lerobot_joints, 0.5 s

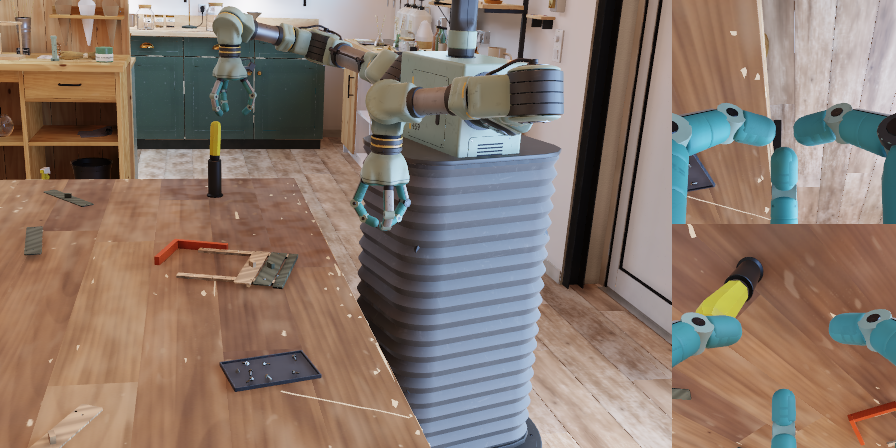R joints 131 80 -119 86 -130 128 49, 392 -579 258, 0 1 -100, -1 100 1, 64, tips 0 -39 142, 35 20 143, -35 20 143. L joints 117 62 -118 131 -111 94 -130, 365 289 175, 0 0 -100, -97 -23 0, 15, tips 0 16 133, 13 -7 133, -14 -8 133. Torso joints 321. Base. Camera 1088 1597 644, -41 -86 -30, -91 42 4
{"right_j1.pos": 131.2, "right_j2.pos": 80.1, "right_j3.pos": -118.6, "right_j4.pos": 85.9, "right_j5.pos": -129.8, "right_j6.pos": 128.3, "right_j7.pos": 48.5, "right_grip.pos": 45, "right_thumb_x.pos": 0.0, "right_thumb_y.pos": -38.7, "right_thumb_z.pos": 141.8, "right_index_x.pos": 35.4, "right_index_y.pos": 20.3, "right_index_z.pos": 142.7, "right_middle_x.pos": -35.3, "right_middle_y.pos": 20.2, "right_middle_z.pos": 142.6, "left_j1.pos": 117.3, "left_j2.pos": 61.6, "left_j3.pos": -118.4, "left_j4.pos": 131.0, "left_j5.pos": -111.4, "left_j6.pos": 94.3, "left_j7.pos": -129.6, "left_grip.pos": 10, "left_thumb_x.pos": 0.0, "left_thumb_y.pos": 15.6, "left_thumb_z.pos": 132.8, "left_index_x.pos": 13.1, "left_index_y.pos": -7.4, "left_index_z.pos": 132.8, "left_middle_x.pos": -13.6, "left_middle_y.pos": -7.7, "left_middle_z.pos": 132.6, "t1.pos": 321.2, "forward.pos": 0.0, "left.pos": 0.0, "turn_left.pos": 0.0}

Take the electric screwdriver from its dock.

{"right_j1.pos": 131.9, "right_j2.pos": 77.0, "right_j3.pos": -119.0, "right_j4.pos": 70.3, "right_j5.pos": -134.0, "right_j6.pos": 131.4, "right_j7.pos": 48.1, "right_grip.pos": 50, "right_thumb_x.pos": 0.0, "right_thumb_y.pos": -44.4, "right_thumb_z.pos": 146.6, "right_index_x.pos": 37.8, "right_index_y.pos": 21.6, "right_index_z.pos": 146.3, "right_middle_x.pos": -37.7, "right_middle_y.pos": 22.4, "right_middle_z.pos": 146.2, "left_j1.pos": 117.4, "left_j2.pos": 61.6, "left_j3.pos": -118.4, "left_j4.pos": 131.0, "left_j5.pos": -111.4, "left_j6.pos": 94.3, "left_j7.pos": -129.6, "left_grip.pos": 11, "left_thumb_x.pos": 0.0, "left_thumb_y.pos": 15.9, "left_thumb_z.pos": 133.2, "left_index_x.pos": 13.4, "left_index_y.pos": -7.4, "left_index_z.pos": 133.0, "left_middle_x.pos": -13.6, "left_middle_y.pos": -7.6, "left_middle_z.pos": 133.1, "t1.pos": 321.2, "forward.pos": 0.0, "left.pos": 0.0, "turn_left.pos": 0.0}
